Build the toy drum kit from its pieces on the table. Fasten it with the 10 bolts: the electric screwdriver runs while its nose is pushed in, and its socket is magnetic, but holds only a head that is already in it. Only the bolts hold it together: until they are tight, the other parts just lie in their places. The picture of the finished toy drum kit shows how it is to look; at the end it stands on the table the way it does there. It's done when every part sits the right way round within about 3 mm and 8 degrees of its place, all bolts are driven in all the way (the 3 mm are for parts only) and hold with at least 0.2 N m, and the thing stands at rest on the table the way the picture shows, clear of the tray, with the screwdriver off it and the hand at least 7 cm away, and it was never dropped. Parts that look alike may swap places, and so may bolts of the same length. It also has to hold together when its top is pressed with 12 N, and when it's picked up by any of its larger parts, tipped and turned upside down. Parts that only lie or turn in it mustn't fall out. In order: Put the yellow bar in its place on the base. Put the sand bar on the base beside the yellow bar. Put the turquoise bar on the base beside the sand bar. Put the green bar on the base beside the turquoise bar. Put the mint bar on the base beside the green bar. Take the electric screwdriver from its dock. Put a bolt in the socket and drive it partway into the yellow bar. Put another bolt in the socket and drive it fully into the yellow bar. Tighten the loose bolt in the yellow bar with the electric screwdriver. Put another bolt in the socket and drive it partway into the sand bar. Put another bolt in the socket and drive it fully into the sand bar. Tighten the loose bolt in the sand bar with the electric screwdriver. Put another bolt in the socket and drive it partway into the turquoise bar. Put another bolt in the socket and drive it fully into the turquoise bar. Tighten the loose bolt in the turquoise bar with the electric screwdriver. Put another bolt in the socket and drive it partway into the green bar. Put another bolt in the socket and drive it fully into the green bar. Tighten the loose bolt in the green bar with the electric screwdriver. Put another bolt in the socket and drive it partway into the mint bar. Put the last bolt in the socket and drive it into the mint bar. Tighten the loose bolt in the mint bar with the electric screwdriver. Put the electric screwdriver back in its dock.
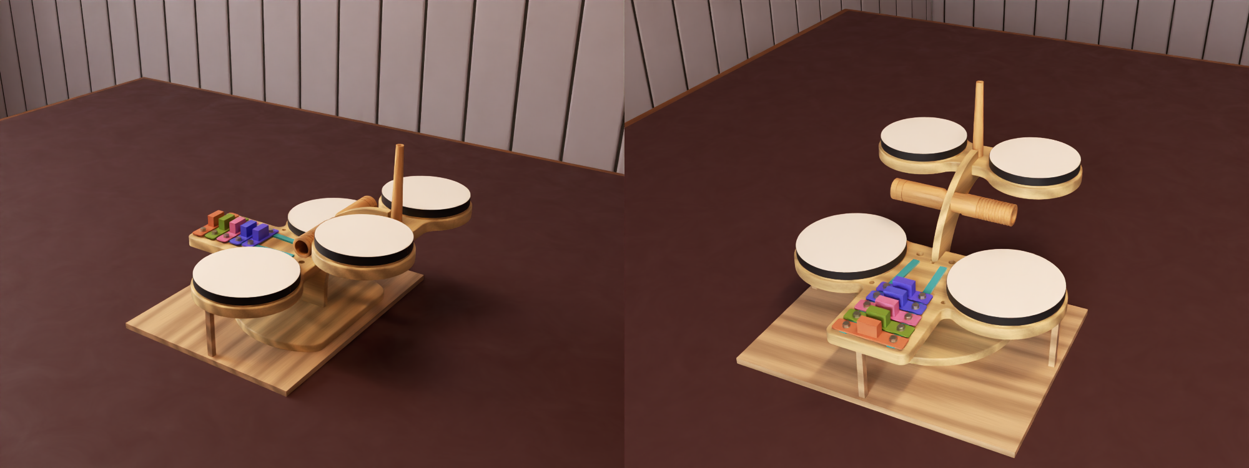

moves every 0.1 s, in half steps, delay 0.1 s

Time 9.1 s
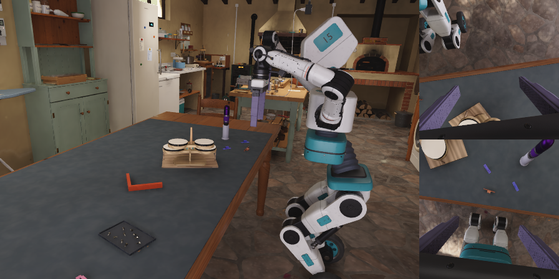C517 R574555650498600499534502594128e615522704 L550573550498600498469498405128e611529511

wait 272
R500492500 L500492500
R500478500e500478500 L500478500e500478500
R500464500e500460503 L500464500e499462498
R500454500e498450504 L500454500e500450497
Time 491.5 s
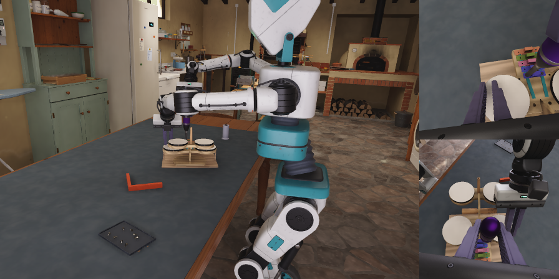C517 R475583610496579439400501507035e550516668 L454617606497587549599497512012e483547504

hold
R500504500
hold
hold
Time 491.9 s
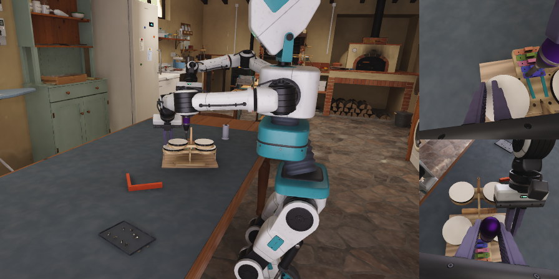C517 R475583610496579439400501507035e550516668 L454617606497587549599497512012e483547504

hold
hold
hold
hold
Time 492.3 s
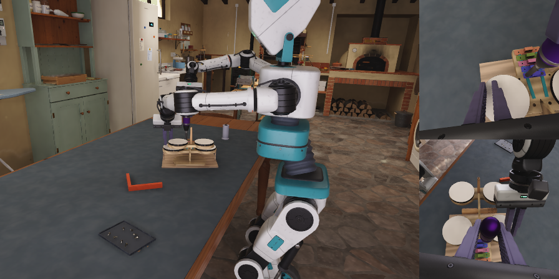C517 R475583610496579439400501507035e550516668 L454617606497587549599497512012e483547504

hold
hold
hold
R498508501
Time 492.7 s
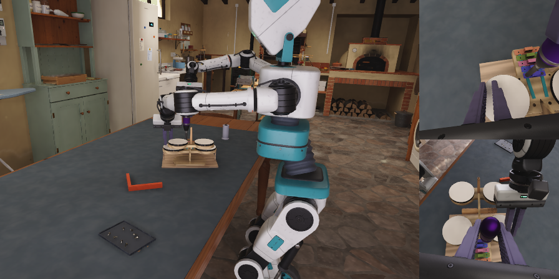C517 R475583610496579439400501507035e550516668 L454617606497587549599497512012e483547504

R498512501
R500516500
R500516500
hold
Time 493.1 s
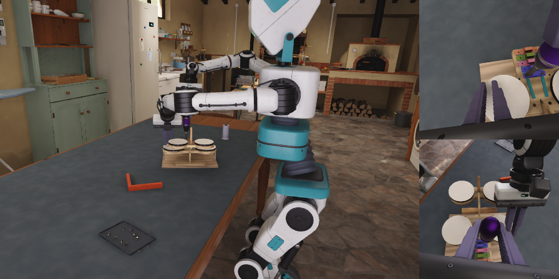C517 R475585610496579439400501507035e550517668 L454617606497587549599497512012e483547504

hold
R500510500
hold
R500510500
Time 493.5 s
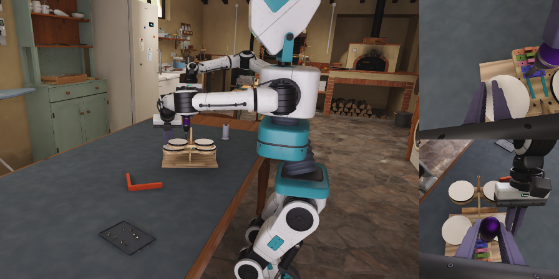C517 R475585610496579439400501507035e550517668 L454617606497587549599497512012e483547504

hold
hold
R500510500
hold
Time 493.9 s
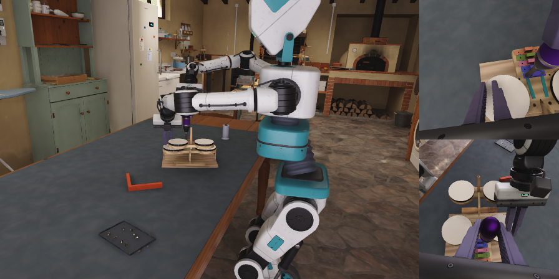C517 R475585610496579438400501507035e550517668 L454617606497587549599497512012e483547504

R500512500
hold
hold
hold
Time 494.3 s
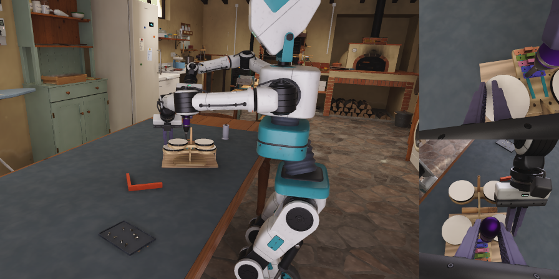C517 R475585610496579439400501507035e550517668 L454617606496587549599497512012e483547504

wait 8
R498508501
R500502500
R500494500
R500486500
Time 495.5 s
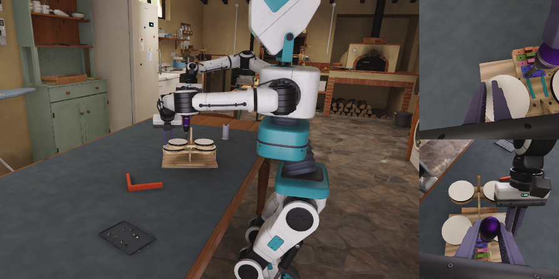C517 R475584610496579439400501507035e550517668 L454617606497587549599497512012e483547504

R500482500
R499472498
R497476500
R498488501
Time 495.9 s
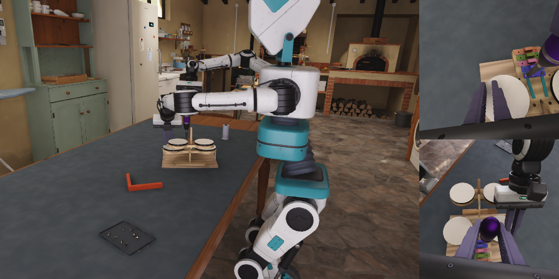C517 R475581610497579439400501507035e550515668 L454617606497587549599497512012e483547504

hold
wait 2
R500498500
hold
hold
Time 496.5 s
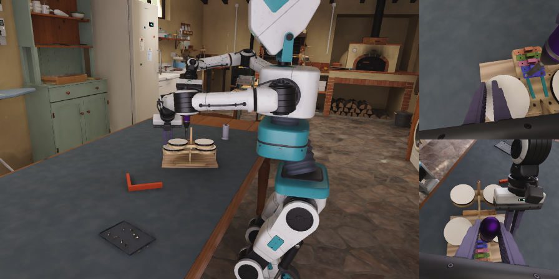C517 R475580610496579439400501507035e550515668 L454617606497587549599497512012e483547504

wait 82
R498492501 L502502499
R500480500 L502490499
R507466485500498500500 L500472487497500500500
R518456467500494500500e500472487 L497454470497498500500
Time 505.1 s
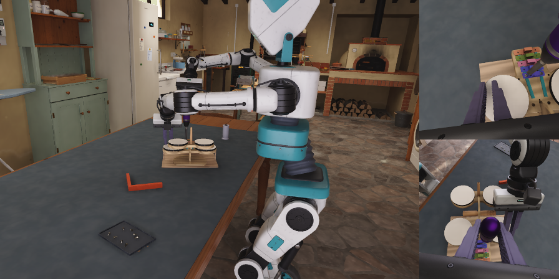C517 R475576609497579438400501507035e551514667 L454615605497588548599497512013e483546503

R530448446500488500500 L495444446494496499500
R536444431500484500500 L494440428494496499500
R542448419499484498500 L494440415492498499500
R545454412499482498500 L495444409490498497500
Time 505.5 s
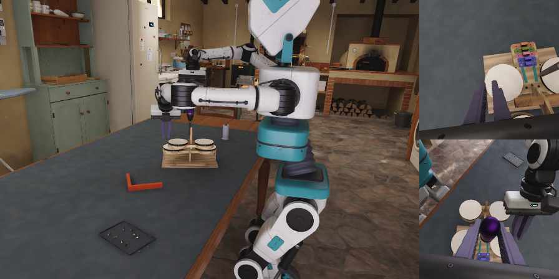C517 R481566597502579439400501498035e551508665 L453604593496589545599498514013e482540494

R546464411500480500500 L494450408490496497500
R546472411500480500500 L493458403490496497500e512468432
R547478408499482498500 L494466400490496497500
R547486408499482498500 L493470396489496498500
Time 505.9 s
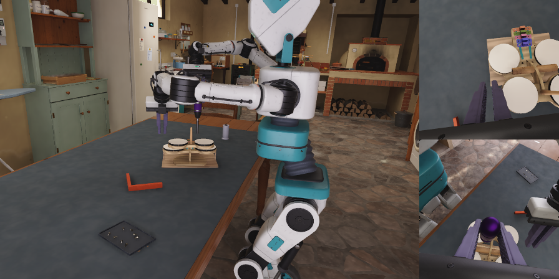C517 R493559575513579440402502482035e547501657 L451593570495592538598497518013e484532475

R547494408498480501500 L492478394489496498500
R547500408498480501500 L490486393489496496500
R547510408500480500500e470486453 L490492393489496496500e525490439
R546524411500482500500 L492498392488496497500
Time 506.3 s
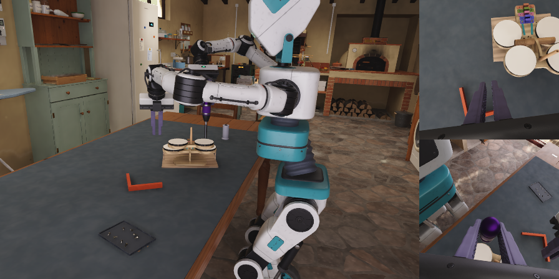C517 R503559554521579443406502467035e541498647 L449589547496595531598497522013e489530460

R544534418497484500500 L494504390489496498500
R538540427497484500500 L493508393490494497500
R525538449500488500500 L492512394489494496500
R511530477 L493516393488496497500e531502455
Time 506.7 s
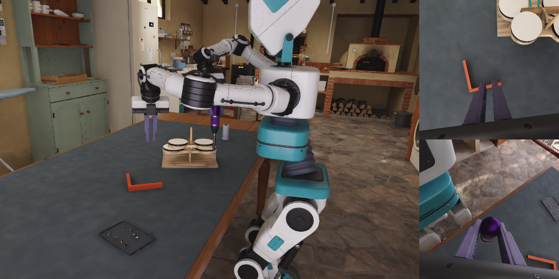C517 R511568539528579445410502457035e534500637 L448590523497597524597497526013e496531448

R503518498 L493518393489496498500
R501508502 L494520395489496498500
L494528395489494496500
L494532398489494496500
